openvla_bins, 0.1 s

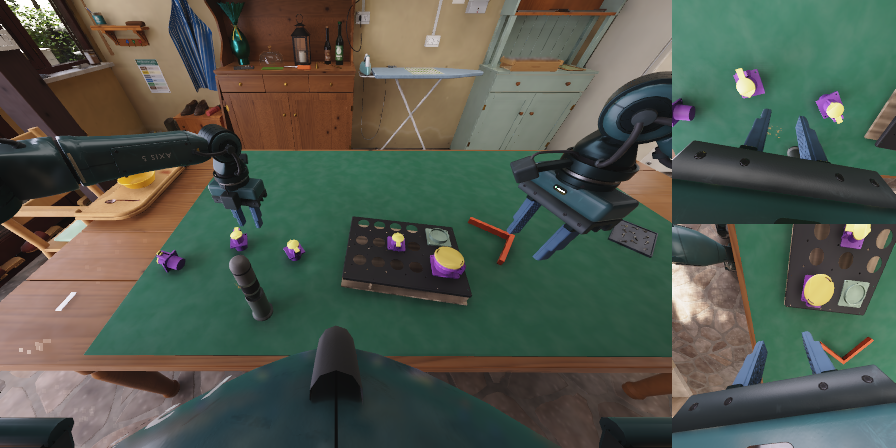R 332 27 385, 0 72 69, -18 -68 71, 50. L -222 -6 579, 1 72 70, 99 11 -13, 36. Base. Head 0 44. Camera 528, 0 -72 -70

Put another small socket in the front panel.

128 128 128 128 128 128 116 128 128 128 128 128 128 84 128 132 128 128 128
